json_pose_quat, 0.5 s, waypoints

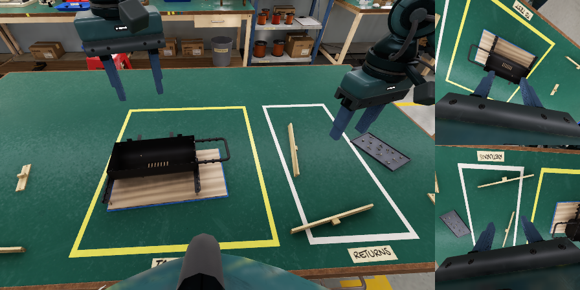R 417 -289 223, -1 1 -100, -27 96 1, 56. L 455 115 305, 0 0 -100, -29 96 0, 55. Base. Camera 110 -4 502, 70 -4 -71, -6 -100 0
{"right": {"position": [0.417, -0.289, 0.223], "rotation": [0.002, 0.134, -0.991, -0.004], "gripper": 0.056}, "left": {"position": [0.455, 0.115, 0.305], "rotation": [0.000, -0.149, 0.989, -0.001], "gripper": 0.055}, "base": [0.000, 0.000, 0.000]}

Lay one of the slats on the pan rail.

{"right": {"position": [0.513, -0.286, 0.175], "rotation": [-0.001, 0.022, -1.000, -0.005], "gripper": 0.021}, "left": {"position": [0.478, 0.279, 0.232], "rotation": [-0.001, -0.446, 0.895, -0.003], "gripper": 0.024}}
